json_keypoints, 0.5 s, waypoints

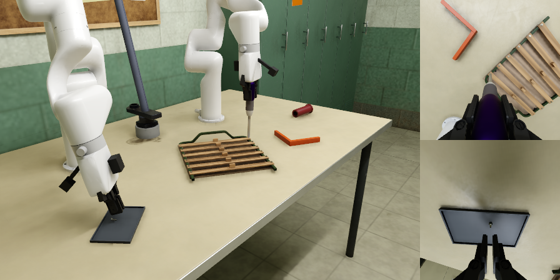R 443 -439 53, 22 15 -96, -67 74 -4, 8. L 379 203 202, 4 2 -100, 18 -98 -1, 36. Camera 1127 -812 512, -64 68 -37, 73 68 -2
{"right": {"points": [416.8, -457.4, 169.0, 452.4, -449.5, 53.9, 433.7, -428.8, 52.9]}, "left": {"points": [373.5, 201.1, 321.6, 383.8, 176.0, 201.4, 373.9, 230.8, 202.0]}}

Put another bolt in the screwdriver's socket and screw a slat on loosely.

{"right": {"points": [416.8, -457.5, 169.0, 452.8, -449.8, 53.9, 433.3, -428.4, 52.9]}, "left": {"points": [370.8, 201.6, 315.7, 379.0, 194.0, 195.8, 375.5, 213.7, 196.0]}}
